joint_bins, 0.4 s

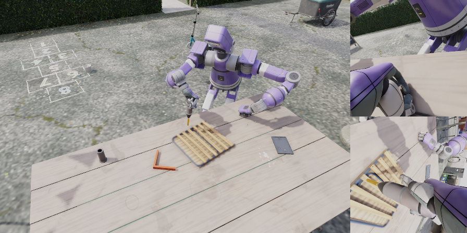R joints 104 18 -36 80 75 -88 -105, 656 -26 222, 74 25 -63, -56 75 -36, 0, tips 70 93 79, 21 38 85, 5 39 74, -12 43 47. L joints 102 86 -94 123 -63 70 110, 266 264 -5, -30 5 -95, 17 98 0, 0, tips 18 -38 106, 19 -56 107, 6 -44 68, -10 -41 60. Torso joints 302. Base. Camera 1641 343 1063, -69 -33 -64, -42 91 -1

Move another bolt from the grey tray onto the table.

128 128 128 128 128 128 128 0 128 128 128 128 128 128 128 128 128 128 128 128 128 128 128 128 128 128 128 13 128 131 129 128 126 128 128 128 132 128 129 132 128 128 128 128
